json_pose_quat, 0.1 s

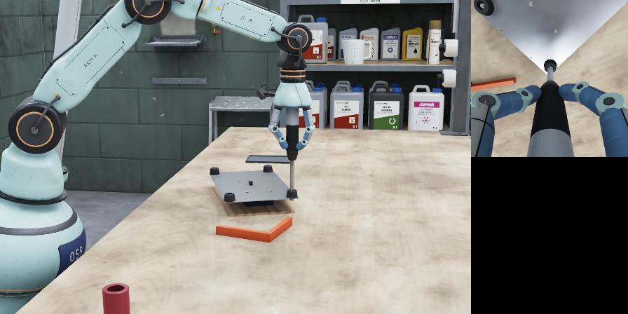R 526 182 934, -1 0 -100, 83 56 -1, 24, tips 0 -19 145, 18 10 146, -17 12 146. Base. Camera 680 -1401 1244, -18 96 -21, 98 18 -1
{"arm": {"position": [0.526, 0.182, 0.934], "rotation": [0.004, -0.468, -0.884, 0.004], "gripper": 0.024, "thumb": [0.000, -0.019, 0.145], "index": [0.018, 0.010, 0.146], "middle": [-0.017, 0.012, 0.146]}, "base": [0.000, 0.000, 0.000]}

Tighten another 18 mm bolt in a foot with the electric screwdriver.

{"arm": {"gripper": 0.009, "thumb": [0.001, 0.004, 0.132], "index": [-0.021, -0.005, 0.116], "middle": [0.021, -0.006, 0.116]}}
